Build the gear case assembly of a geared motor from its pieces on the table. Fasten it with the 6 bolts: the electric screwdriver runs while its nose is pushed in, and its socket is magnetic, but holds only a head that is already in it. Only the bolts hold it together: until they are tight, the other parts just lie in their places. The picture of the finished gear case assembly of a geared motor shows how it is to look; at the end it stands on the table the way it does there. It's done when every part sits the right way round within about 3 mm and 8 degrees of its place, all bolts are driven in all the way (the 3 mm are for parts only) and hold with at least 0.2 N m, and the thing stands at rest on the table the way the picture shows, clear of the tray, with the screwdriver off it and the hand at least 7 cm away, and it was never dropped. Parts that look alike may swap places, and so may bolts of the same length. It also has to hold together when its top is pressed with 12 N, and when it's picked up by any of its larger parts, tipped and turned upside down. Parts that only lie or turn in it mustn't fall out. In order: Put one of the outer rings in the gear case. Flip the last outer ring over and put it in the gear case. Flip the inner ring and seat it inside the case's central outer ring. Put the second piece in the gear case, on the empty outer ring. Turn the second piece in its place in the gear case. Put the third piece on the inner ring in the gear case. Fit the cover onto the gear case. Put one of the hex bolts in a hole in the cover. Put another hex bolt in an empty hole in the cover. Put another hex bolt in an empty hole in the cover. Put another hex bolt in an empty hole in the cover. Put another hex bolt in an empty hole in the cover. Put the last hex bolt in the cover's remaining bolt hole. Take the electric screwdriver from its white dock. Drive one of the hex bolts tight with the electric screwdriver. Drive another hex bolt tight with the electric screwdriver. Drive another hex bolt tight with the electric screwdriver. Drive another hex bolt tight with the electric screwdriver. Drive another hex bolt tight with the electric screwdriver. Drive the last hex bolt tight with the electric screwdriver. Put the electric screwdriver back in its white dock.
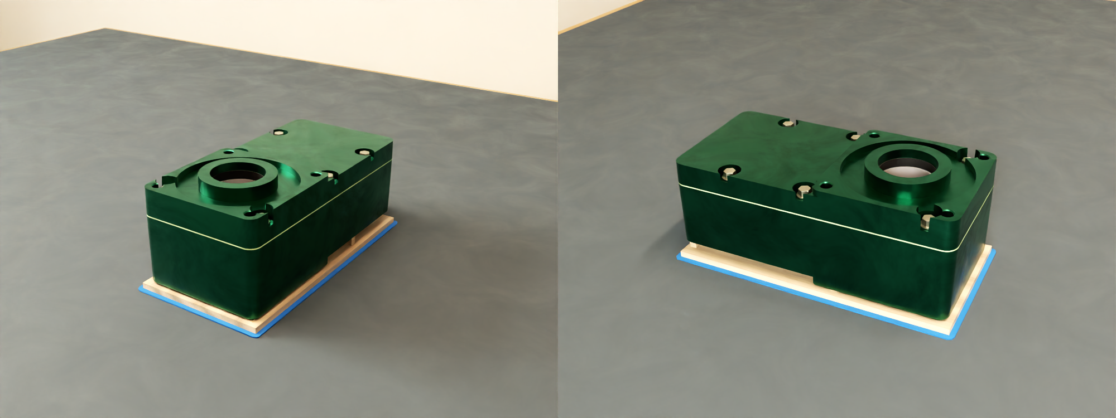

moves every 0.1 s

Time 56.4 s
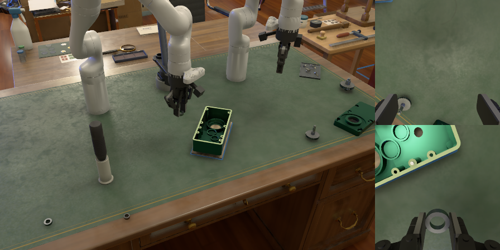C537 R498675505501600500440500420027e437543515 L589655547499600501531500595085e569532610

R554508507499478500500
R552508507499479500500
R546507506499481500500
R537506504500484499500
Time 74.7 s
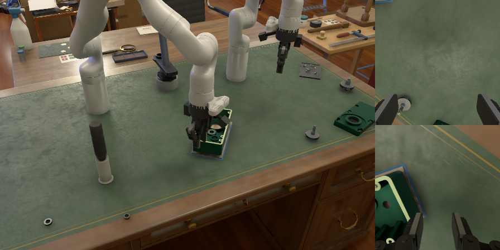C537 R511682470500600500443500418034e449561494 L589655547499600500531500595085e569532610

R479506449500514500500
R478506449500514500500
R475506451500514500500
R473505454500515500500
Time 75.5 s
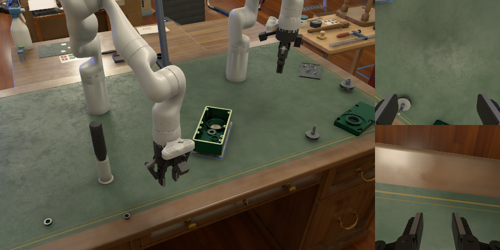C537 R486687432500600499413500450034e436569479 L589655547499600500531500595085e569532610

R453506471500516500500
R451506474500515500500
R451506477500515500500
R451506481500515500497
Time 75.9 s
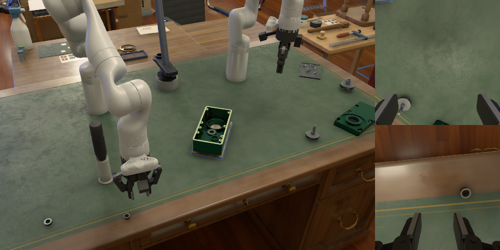C537 R466689422500600500404500471038e426570476 L589655547499600500531500595085e569532610

R449506484500515500500
R448506487500515500500
R448505489500514500500
R448505490499513500500e475497501
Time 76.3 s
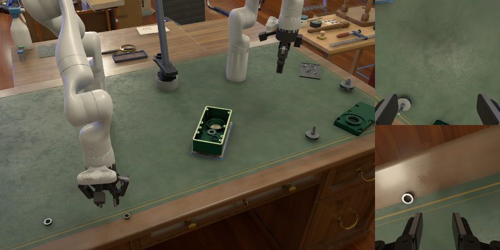C537 R444692416500600500400500492035e415570475 L589655547499600500531500595085e569532610

R446506492499513500500
R446506494500514500500
R447504495500514500500
R447503495500513500500
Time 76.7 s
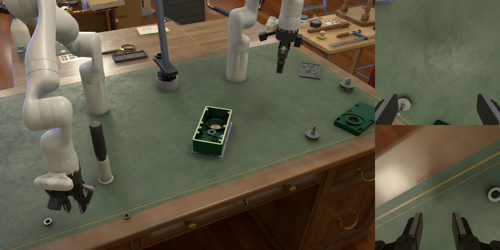C537 R421694413500600499401500512035e404569475 L589655547499600500531500595085e569532610

R449503495500512500500
R456503494500511500500e481503500
R469502496500508500500
R479501498500505500500
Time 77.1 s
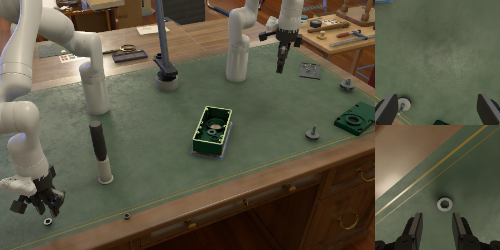C537 R404695411500600499403500526035e395570476 L589655547499600500531500595085e569532610

R490500499
hold
hold
R500500500
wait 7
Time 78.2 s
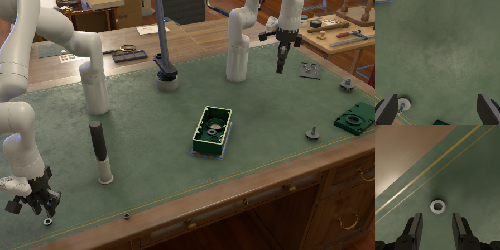C537 R403695411500600499404500527035e394570476 L589655547499600501531500595085e569532610

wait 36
R500500500500502501500
R500501499499506503500
R500501499498511506500
R500502499497515508500
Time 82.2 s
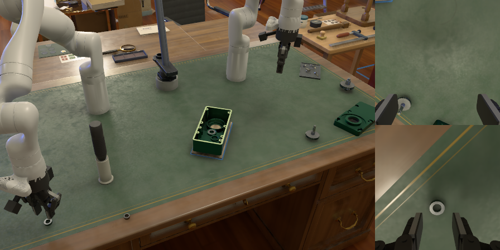C537 R403695411496600498406496535035e397570476 L589655547499600501531500595085e569532610

R500502500496517510500
R499503500495517510500
R501502500494517510500
R500502500494517510500
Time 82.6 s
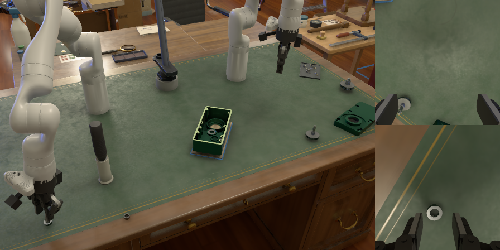C537 R402696411481598494419488558035e411568476 L589655547499600501531500595085e569532610

R501501500493517509500
R500502500493517509500
R501502501492517509500
R501503501492516509500
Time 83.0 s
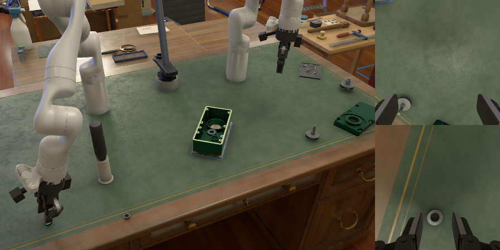C537 R403697411467594491438486577035e426570477 L589655547499600501531500595085e569532610

R499503501491516509500e542509503
R500503501490516509500
R502503501489516509500
R501503501489515509500
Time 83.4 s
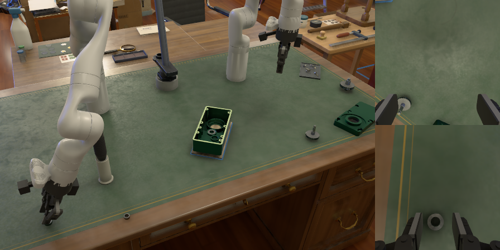C537 R403698411453588488460492592035e442574478 L589655547499600501531500595085e569532610

R501506501490513508500
R501509500492510506500
R500510500
R501509500498502501500
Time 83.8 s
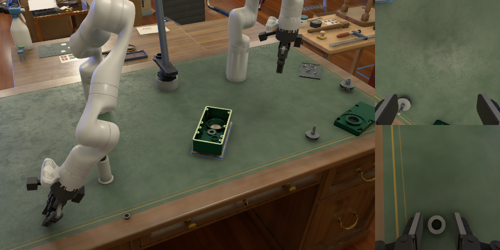C537 R403702412444582486475499597035e453581479 L589655547499600501531500595085e569532610

R501505499
R501504500500500500465
R499501500
hold
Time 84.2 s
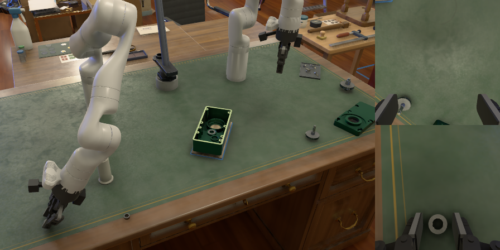C537 R403703412444582486475500597031e454582478 L589655547499600501531500595085e569532610

hold
hold
hold
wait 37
R500499500
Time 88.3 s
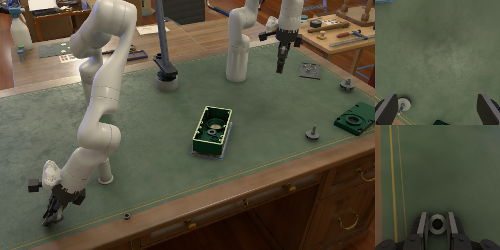C537 R403703412444582486475500597021e454582478 L589655547499600501531500595085e569532610

R500493500
R502485501
R510475503501499497500
R522472507503499493500
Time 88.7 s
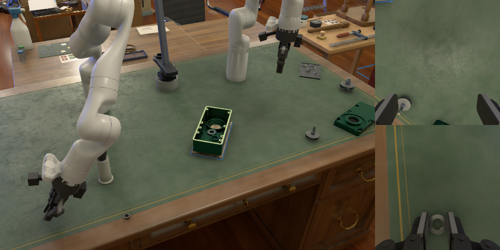C537 R406696413447583486474500597021e453577481 L589655547499600501531500595085e569532610

R534475512505500489500
R544484516506500487500
R549488517507500486500
R550488516507500485500
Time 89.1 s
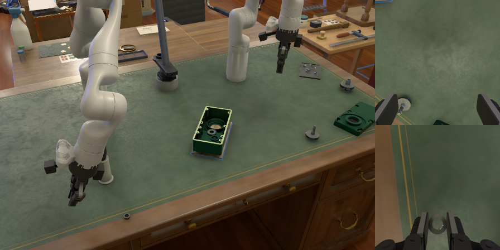C537 R424689419463593493474497596021e446567486 L589655547499600501531500595085e569532610

R551488516507500484500e486487506
R552488515506499484500
R551488517506499484500
R549488518506499484500 L500500499499499500500
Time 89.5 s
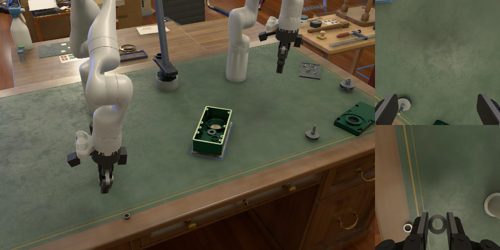C537 R446683426484599501471495596021e441562489 L589655547499600500531500595085e569532610

R548489520507500484500 L498500498499496502500
R548489521507500484500 L496499497498492505495
R547489524507499484500 L493499495498484509500
R545488526506499483500 L491498493497477512490
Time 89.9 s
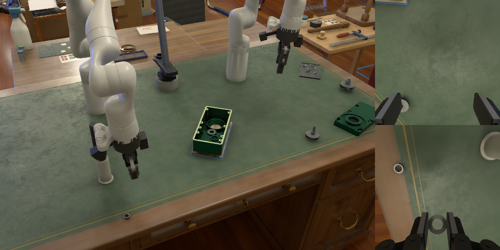C537 R465678436506599510468493595021e435559490 L586654546490599497514504599075e570532610

R544489528506499483500 L489498491498474514500
R543488528506500483500e488493504 L487498489498473516496
R543488530506500483500 L487499489500472517500
R542488532506500483500 L487498490501472518495
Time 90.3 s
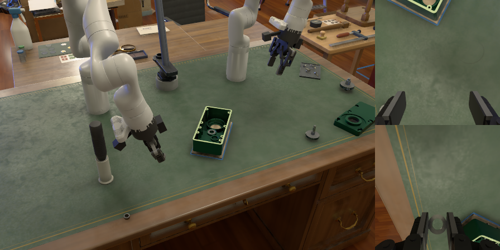C537 R483673448529594518466493594021e430556492 L581654541472595488473504596067e573533608

R541489534506499483500 L487498490502473519500
R540488535506499483500 L487498489504474519496
R538488536506500483500 L487498490506475520500
R537489537506500483500 L487497490506475521496
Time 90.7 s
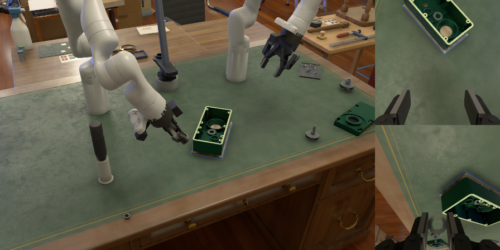C537 R500668463549583526463493593021e425554493 L576653537453586479440486579058e578534604

R535490538506500483500 L488498491508476521500
R533490540505500484500e487502496 L488498490509477521495
R532490542505500484500 L487498489510479522500
R533489542505500484500 L488498490511480523496
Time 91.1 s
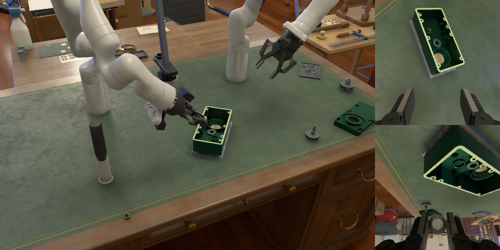C537 R514664481566568532461496592021e419554491 L570652533436572472427455552049e586537598

R531490541506500484500 L488498490512481523500
R530490541506500484500 L488497490513481523495
R528491539505500485500e488520477 L487498489515483524500
R526491536504500486500 L487498489515484524496
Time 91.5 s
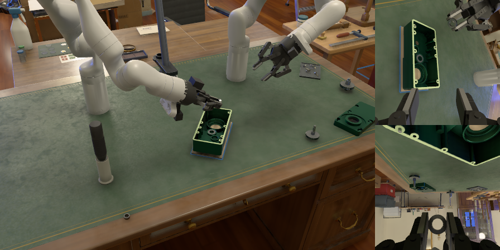C537 R527659497579550536459498591021e414560484 L565651528423554466438424521040e596543591

R522492532504501488500 L485498489516486524500
R519494529504501490500 L483498489516488524496
R518495526503501491500 L480500487515490523500
R516496523503500491500 L478502487513492519500
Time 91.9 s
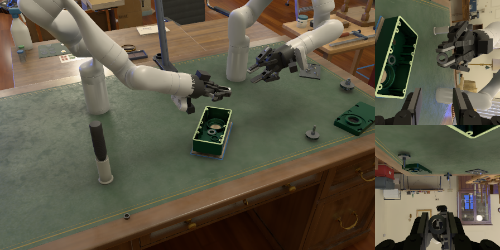C537 R535657509585536538459500591021e412571474 L558650523414535462466406493036e605551581

R512497518502500493500 L477505489507496511500
R508499512502500496500 L479507491
R505499507501500498500 L484506493
L489504496
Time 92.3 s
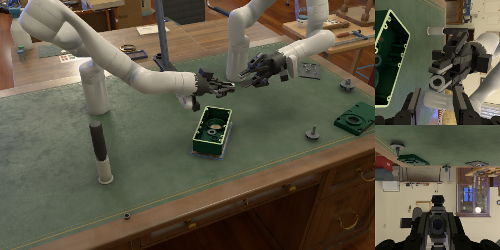C537 R538656514587531539459500591021e412578468 L550653519413530462472405488036e606555575

hold
L498501500
hold
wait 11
L498500499
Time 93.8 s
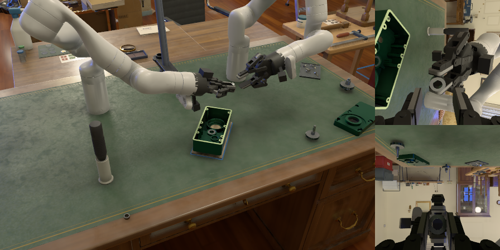C537 R538656514587531539459500591021e412579468 L549653519413531462471405489036e606555575

L494501497500499500500
L490503495
L489504494500499500500
L491503495
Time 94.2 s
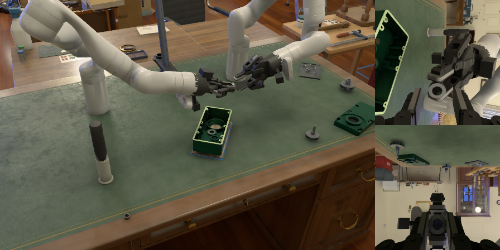C537 R538656514587531539459500591021e412579468 L546654517413531461472405488036e605556573

L493501497
L497501499
L499501499
hold
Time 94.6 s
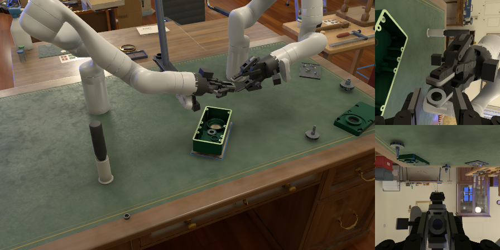C537 R538656514587531539459500591021e412579468 L544655516413531461472405488036e605556572

L500500500
L500500500500500500464
hold
hold
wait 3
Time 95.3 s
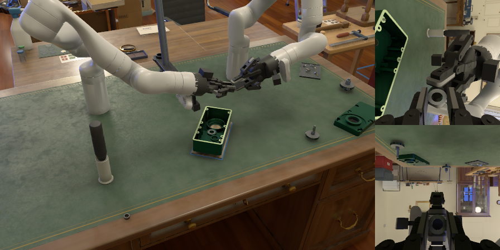C537 R538656514587531539459500591021e412579468 L544655516413531461472405488021e605556572

hold
hold
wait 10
R500501500500500500514
R500501500500500500513
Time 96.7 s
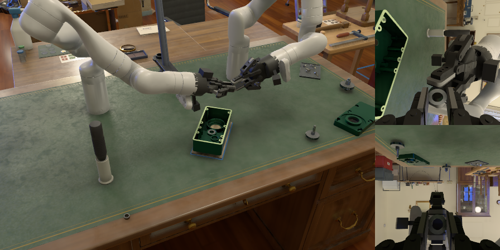C537 R538656514587531539459500591021e412579468 L544655516413531461471405488020e604556572

hold
hold
hold
hold
R499500500
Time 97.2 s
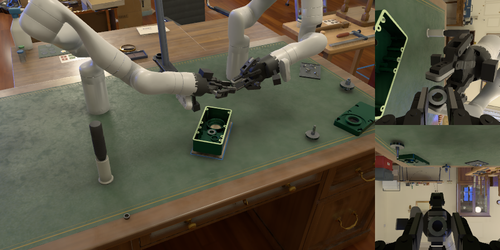C537 R538656514587531539459500591034e412579468 L544655516413531461472405488020e605556572

R494501498
R487504495 L501500501
R477508488 L506498503
R469511483500500502500 L510497504501499499500
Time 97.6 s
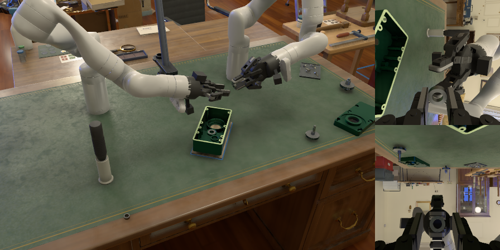C537 R531659510587531539459500591034e408579468 L545654517414531460472405488020e605556573

R469513477500501505500 L509501501507498495500
R475512475499501508500 L502506498514497491500
R478512472498501510500 L495510495517496489500
R479511470498500512500 L491511493516495489500
